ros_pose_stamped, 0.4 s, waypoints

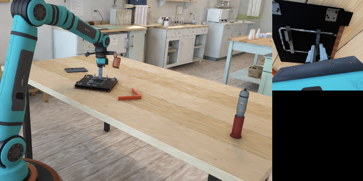R 741 161 807, -1 0 -100, 61 80 -1, 14. Base. Camera -366 -1097 1297, 72 62 -32, 67 -74 7
pose: {position: {x: 0.7407, y: 0.1614, z: 0.8069}, orientation: {x: -0.319, y: -0.948, z: 0.002, w: 0.002}}
gripper: {position: 0.0140}
base: {forward: 0.0000, left: 0.0000, turn_left: 0.000}

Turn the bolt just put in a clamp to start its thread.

pose: {position: {x: 0.7417, y: 0.1625, z: 0.8080}, orientation: {x: -0.248, y: -0.969, z: -0.001, w: 0.001}}
gripper: {position: 0.0070}
base: {forward: 0.0000, left: -0.0001, turn_left: 0.000}
